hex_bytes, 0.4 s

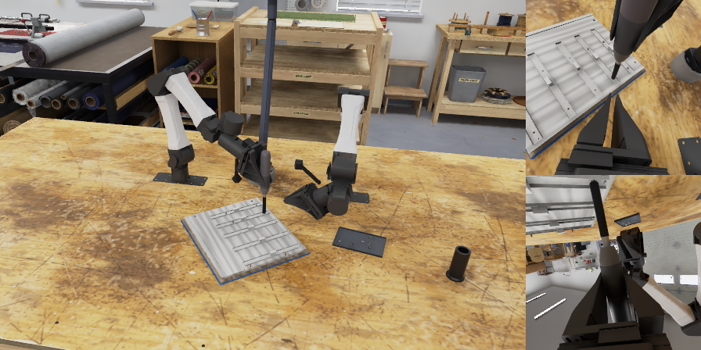R 21 658 1135, 75 30 -58, 61 0 79, 31. L 91 708 1111, -72 64 25, 33 0 94, 9. Camera 798, 1 49 87, 100 -2 0

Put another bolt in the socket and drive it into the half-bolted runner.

8328048068097F07FCA55800800800800800800E1F
